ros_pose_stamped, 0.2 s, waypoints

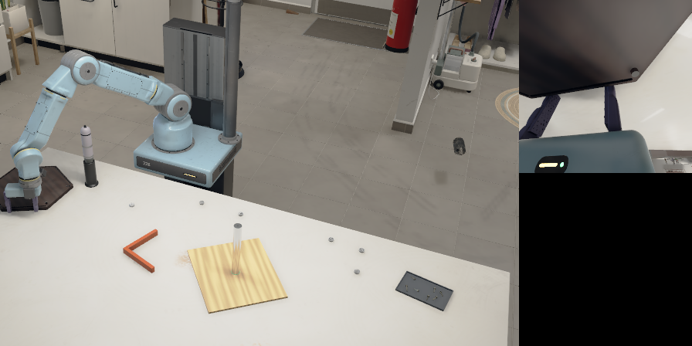R 597 -236 16, 10 5 -99, -49 87 -1, 72. Base. Camera 1853 962 1266, -79 -26 -56, -35 93 6
pose: {position: {x: 0.5965, y: -0.2357, z: 0.0163}, orientation: {x: -0.253, y: 0.966, z: 0.011, w: 0.055}}
gripper: {position: 0.0720}
base: {forward: 0.0000, left: 0.0000, turn_left: 0.000}

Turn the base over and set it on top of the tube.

pose: {position: {x: 0.5906, y: -0.2411, z: 0.0163}, orientation: {x: -0.240, y: 0.969, z: 0.014, w: 0.052}}
